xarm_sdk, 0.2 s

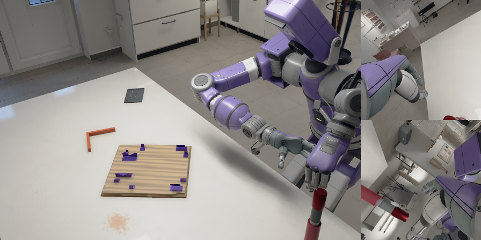R 344 180 219, 51 86 0, -86 51 0, 96, tips 15 -12 123, 21 106 124, 4 106 125, -12 107 122. L 471 331 319, 0 0 -100, -97 -25 0, 5, tips 15 -32 124, 15 -62 125, 7 -44 74, -10 -41 66. Base. Camera 1095 759 983, -42 -73 -55, -85 53 -6
right.set_servo_cartesian([343.5, 180.4, 218.8, -151.5, 89.8, -91.9])
right.set_gripper_position(850)
right.move_thumb(14.9, -12.2, 123.0)
right.move_index(21.1, 105.6, 124.1)
right.move_middle(3.6, 106.2, 125.5)
right.move_ring(-12.5, 106.7, 121.8)
left.set_servo_cartesian([470.7, 330.8, 318.9, 180.0, 0.0, -75.3])
left.set_gripper_position(48)
left.move_thumb(15.0, -32.3, 124.2)
left.move_index(15.4, -61.6, 125.1)
left.move_middle(6.7, -43.8, 74.0)
left.move_ring(-9.8, -40.5, 66.2)
base.move(0.0, 0.0, 0.0)

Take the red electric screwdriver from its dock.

right.set_servo_cartesian([345.7, 183.9, 213.8, -159.9, 89.8, -100.3])
right.move_thumb(15.0, -12.2, 123.2)
right.move_index(21.1, 106.2, 124.1)
right.move_middle(3.6, 106.3, 125.5)
right.move_ring(-12.5, 106.8, 121.8)
left.set_servo_cartesian([470.8, 330.6, 319.1, 180.0, 0.0, -75.3])
left.move_thumb(15.2, -31.6, 124.1)
left.move_middle(6.7, -43.7, 74.0)
left.move_ring(-9.8, -40.6, 65.7)
